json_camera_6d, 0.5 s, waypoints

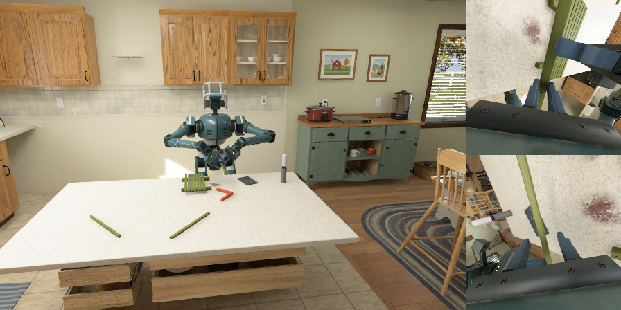R -80 74 2086, 70 65 30, -70 71 10, 54. L -76 52 2156, -70 71 10, -70 -64 -31, 17. Base. Camera 1568, 0 -96 -29
{"right": {"position": [-0.080, 0.074, 2.086], "rotation": [0.150, 0.277, -0.949, -0.700, 0.707, 0.095], "gripper": 0.054}, "left": {"position": [-0.076, 0.052, 2.156], "rotation": [0.157, 0.289, -0.944, -0.697, -0.645, -0.313], "gripper": 0.017}, "base": [0.000, 0.000, 0.000]}

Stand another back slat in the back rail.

{"right": {"position": [-0.126, 0.032, 2.067], "rotation": [0.154, 0.278, -0.948, -0.702, 0.706, 0.093], "gripper": 0.060}, "left": {"position": [-0.076, 0.051, 2.156], "rotation": [0.157, 0.287, -0.945, -0.697, -0.646, -0.312], "gripper": 0.000}, "base": [0.000, 0.000, 0.000]}
